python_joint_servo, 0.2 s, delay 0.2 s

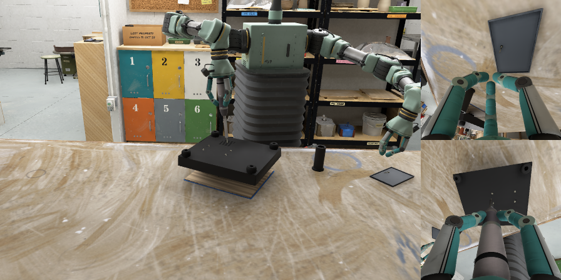R joints 114 52 -112 90 -104 93 -10, 552 -332 300, 13 8 -99, -95 -28 -15, 23, tips 0 -18 147, 17 10 146, -18 10 146. L joints 73 38 -81 52 -112 99 27, 593 307 94, -9 -29 -95, 69 67 -27, 9, tips 0 12 146, 11 -6 146, -11 -6 147. Torso joints 389. Base. Camera 1737 -536 641, -92 12 -38, 13 99 1
right.servo_j([1.986, 0.907, -1.953, 1.573, -1.821, 1.632, -0.168])
right.gripper.move(0.023)
right.move_thumb(0.000, -0.018, 0.147)
right.move_index(0.017, 0.010, 0.146)
right.move_middle(-0.018, 0.010, 0.146)
left.servo_j([1.282, 0.659, -1.410, 0.915, -1.958, 1.727, 0.475])
left.gripper.move(0.009)
left.move_thumb(0.000, 0.012, 0.146)
left.move_index(0.011, -0.006, 0.146)
left.move_middle(-0.011, -0.006, 0.147)
torso.move(0.389)
base.move(0.000, 0.000, 0.000)

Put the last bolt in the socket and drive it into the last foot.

right.servo_j([2.013, 0.894, -2.084, 1.224, -1.841, 1.768, -0.591])
right.move_thumb(0.002, 0.011, 0.130)
right.move_index(-0.022, -0.011, 0.110)
right.move_middle(0.022, -0.010, 0.114)
left.servo_j([1.240, 0.669, -1.421, 0.893, -1.934, 1.613, 0.073])
